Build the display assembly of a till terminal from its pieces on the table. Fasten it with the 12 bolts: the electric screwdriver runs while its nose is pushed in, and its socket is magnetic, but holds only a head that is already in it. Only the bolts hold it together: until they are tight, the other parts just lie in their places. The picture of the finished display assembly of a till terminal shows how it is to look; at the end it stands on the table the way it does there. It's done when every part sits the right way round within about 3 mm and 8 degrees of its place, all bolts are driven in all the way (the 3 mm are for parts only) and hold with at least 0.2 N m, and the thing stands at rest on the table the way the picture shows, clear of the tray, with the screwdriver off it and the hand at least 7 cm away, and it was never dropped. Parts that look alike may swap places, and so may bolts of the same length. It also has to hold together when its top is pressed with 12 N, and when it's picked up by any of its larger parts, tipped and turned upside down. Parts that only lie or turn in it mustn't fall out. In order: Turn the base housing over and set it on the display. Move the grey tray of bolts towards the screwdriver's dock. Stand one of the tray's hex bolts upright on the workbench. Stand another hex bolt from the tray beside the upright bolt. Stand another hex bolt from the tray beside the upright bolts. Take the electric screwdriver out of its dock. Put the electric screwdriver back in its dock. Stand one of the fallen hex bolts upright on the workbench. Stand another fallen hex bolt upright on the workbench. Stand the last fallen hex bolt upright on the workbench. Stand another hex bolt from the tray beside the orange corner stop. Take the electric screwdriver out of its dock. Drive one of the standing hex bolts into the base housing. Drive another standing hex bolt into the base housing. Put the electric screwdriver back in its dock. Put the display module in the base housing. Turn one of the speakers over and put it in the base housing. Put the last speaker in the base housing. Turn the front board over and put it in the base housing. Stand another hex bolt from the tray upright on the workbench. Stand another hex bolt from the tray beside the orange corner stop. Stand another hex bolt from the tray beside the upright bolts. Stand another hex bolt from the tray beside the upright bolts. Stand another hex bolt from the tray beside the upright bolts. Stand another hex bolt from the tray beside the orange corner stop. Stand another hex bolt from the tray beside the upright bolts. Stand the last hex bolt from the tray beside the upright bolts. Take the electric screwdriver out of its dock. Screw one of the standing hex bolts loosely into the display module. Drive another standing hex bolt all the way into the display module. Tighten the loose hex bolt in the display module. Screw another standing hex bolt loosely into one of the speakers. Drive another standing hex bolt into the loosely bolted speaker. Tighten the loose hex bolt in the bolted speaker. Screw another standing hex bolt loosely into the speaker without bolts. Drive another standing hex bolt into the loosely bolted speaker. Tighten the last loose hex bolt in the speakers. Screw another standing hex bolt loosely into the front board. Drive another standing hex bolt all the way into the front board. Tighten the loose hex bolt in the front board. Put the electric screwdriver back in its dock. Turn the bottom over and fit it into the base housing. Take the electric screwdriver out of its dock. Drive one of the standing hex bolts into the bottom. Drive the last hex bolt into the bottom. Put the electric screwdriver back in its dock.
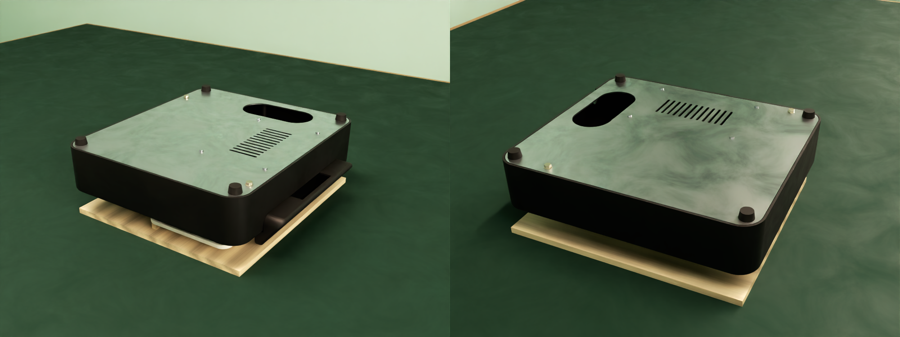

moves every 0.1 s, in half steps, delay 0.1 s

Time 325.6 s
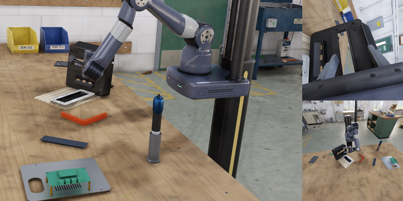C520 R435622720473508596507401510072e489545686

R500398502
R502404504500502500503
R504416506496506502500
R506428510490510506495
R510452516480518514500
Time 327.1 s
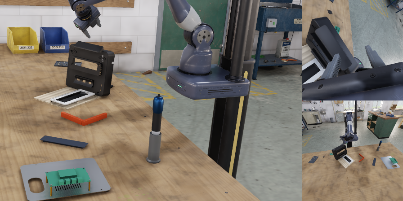C520 R441593729520565574560433543061e502517710

R512504516466550513497
R512504516468550511500
R512504514468552509500
R514502514466554507500
R512500512466552507495
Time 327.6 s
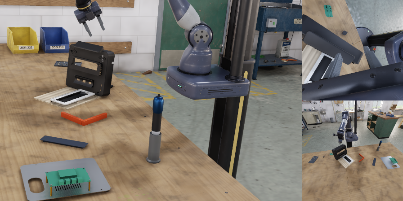C520 R445595734538588530587455522053e502515722

R510498512468552503500
R510498512468552501497
R510498512468552499500
R508494512468554497500
R506496512466552493500
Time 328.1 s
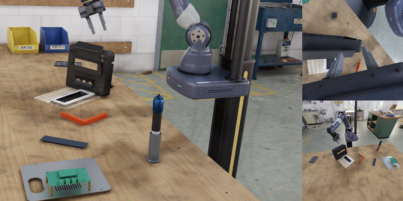C520 R447595737538591481591460489045e504514735

R506498512466552491495
R506496512466550491500
R504494514464550489497
R504492514464548487500
R504492514464548487500
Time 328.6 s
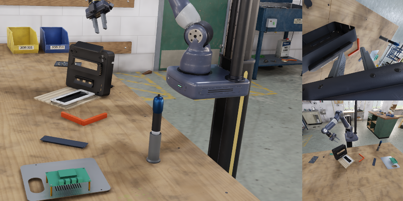C520 R448594740524575438575445463037e506516748

R504492514462548485500
R502492516460546483495
R500490518460544483500
R500488520460544483500
R500488520458542481500
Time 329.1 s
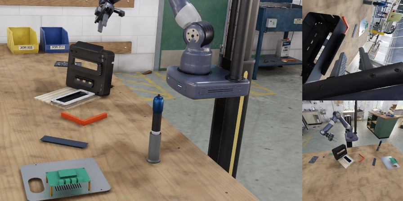C520 R449591745498545410546421460032e509518759

R500488520456540481495
R500488520456540481500
R500490520456538481500
R499494522456536481500
R499502522458534483497
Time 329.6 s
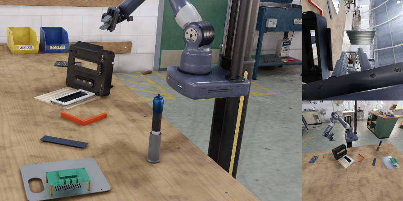C520 R448588751466509406518403484027e511521768

R502524516468526487500
R502546512476518489500
R500568506486510494500
R500584500
R500594496500502500500
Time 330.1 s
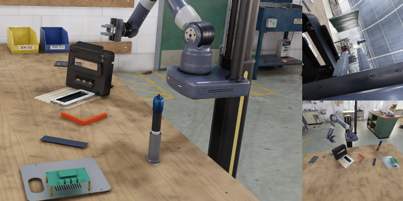C520 R448598755447489416506401509024e508530776

R500600496
R502604500
R504600500
R500586494
R496566490
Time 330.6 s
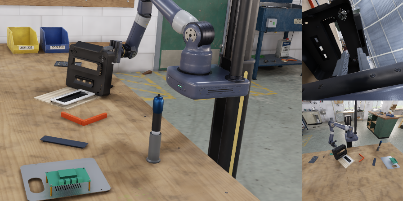C520 R448625755446489417506401509024e499552785

R496546490
R496526490
hold
hold
hold
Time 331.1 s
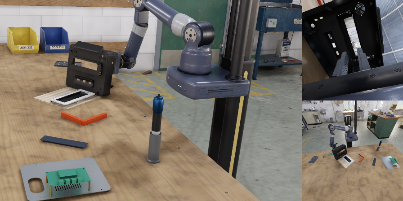C520 R447637753446489417506401509024e495561786

hold
hold
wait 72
R496500492
R490498482
R479498463498500500500
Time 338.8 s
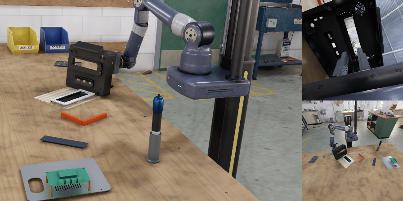C520 R447636752446489417506401509024e495561786

R467496447
R461496439498500502500
R463494441498500502500
R467494447
R473492457
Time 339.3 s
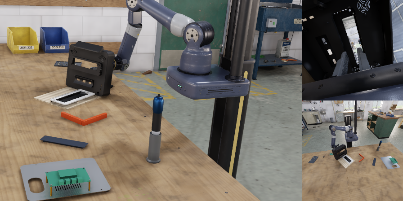C520 R438636739446488417507401511024e487561776

R481492472
R486496480
R492498484
R496498488
R498498494
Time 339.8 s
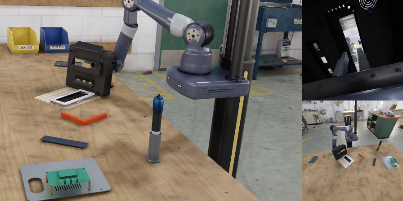C520 R432635731446487417506401511024e483560769

R500498498
hold
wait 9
R502498500500500500531
hold
hold
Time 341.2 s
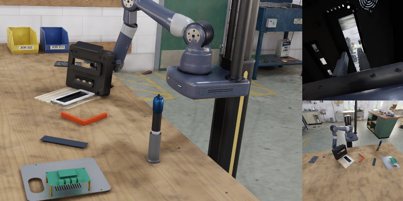C520 R432634730446487417506401511028e483560769

R500502498500500500500
hold
hold
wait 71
R502496498
R502488498
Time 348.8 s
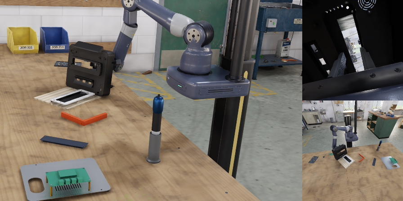C520 R432634730446487417507401511037e483560768

R502472500
R502464500502496500500
R502464496508492500500
R500468492516486502500
R498480488524478505500
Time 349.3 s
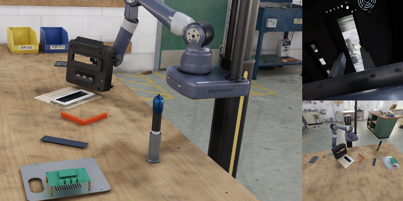C520 R432627730449490415506401508037e485553767

R498494486528474505500
R500502484532474505500
R502506484534474505500
R500506486536474505500
R496506488538474505500
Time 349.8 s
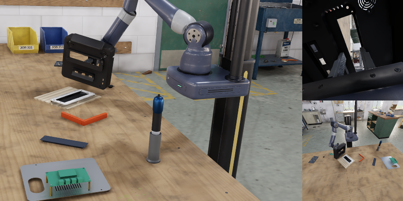C520 R432626726470513406511402483037e487545763

R496506488536474505500
R498506488536474505500
R498504490536476507500
R498504490538476507500
R498504490538476507500
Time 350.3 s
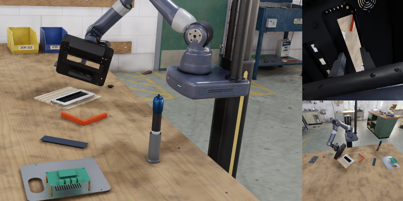C520 R431628723492546411524415454037e487538755

R498504490536478509500
R496504492536478509500
R496506492538476509500
R494506492538476511500
R494504492536476511500
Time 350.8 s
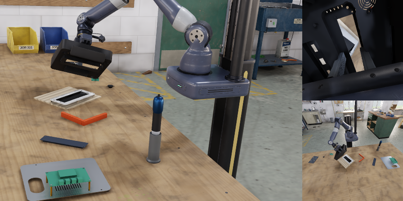C520 R429630720505574433542438434037e489532744

R492502494536476511500
R492502494536476511500
R492500496536476513500
R494500496536476513500
R494500496534474513500
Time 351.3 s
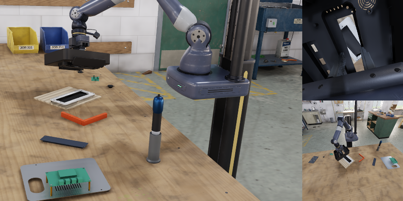C520 R427632719508592461561464430037e490527733

R492500494532474513500
R490506494532476513500
R490518494528480511500
R492538496520484508500
R496558498512490506500
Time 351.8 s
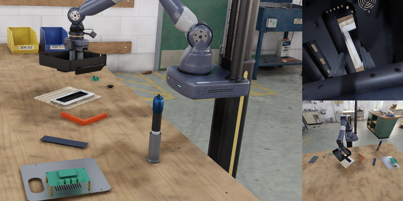C520 R424634717502600495581496441037e491526723

R500570500
R502572500502498500500
R502560502
R500544502
R502526502
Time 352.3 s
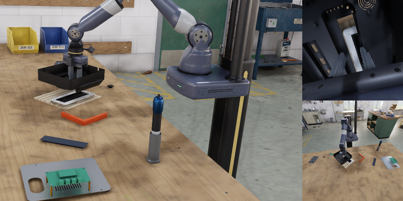C520 R423653717500600501584501445037e484535721

R502514502
R502506500
R502500500
hold
hold
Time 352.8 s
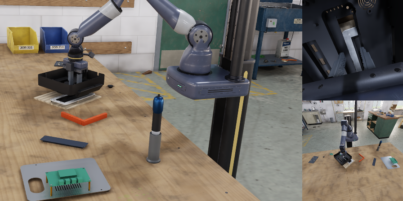C520 R423657717499600501584501445037e482538721

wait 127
R500498496
R500498490
R498498480
R497498468
R497502460500498500500
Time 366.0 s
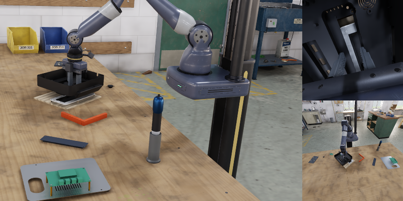C520 R423657714499600501584501445037e482538719

R497504458
R497506466
R497508474
R500508484
R502504494
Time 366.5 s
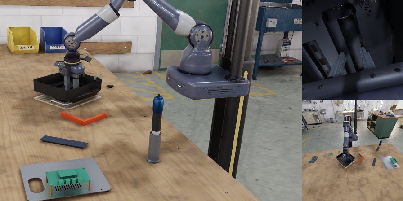C520 R421660704500600501584501446037e481541714

R502500500
hold
hold
hold
hold
R502498500
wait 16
R500496498
R500496496498498500500
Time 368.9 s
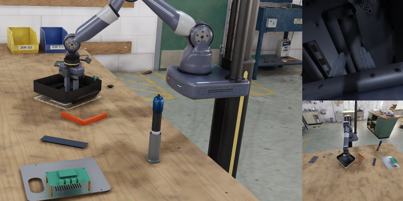C520 R421661703500600501584501446037e481542713

R500498498
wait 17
R502496500
hold
hold
R502498500
hold
hold
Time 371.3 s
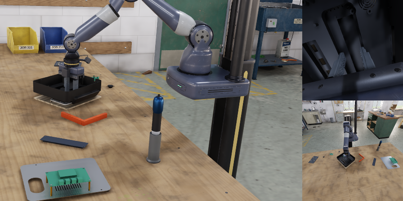C520 R421661703500600500585500447037e481542713

hold
hold
hold
hold
hold
hold
hold
hold
hold
R502498500
R502502500
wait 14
R500498502
R500498502500498502500
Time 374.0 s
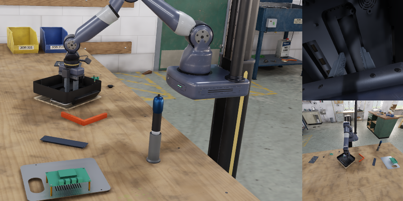C520 R421661703500600500585500447037e480542713

hold
R502498502502498500500
R502498502502500500500
R502498502500502500500
R502498502500504500500
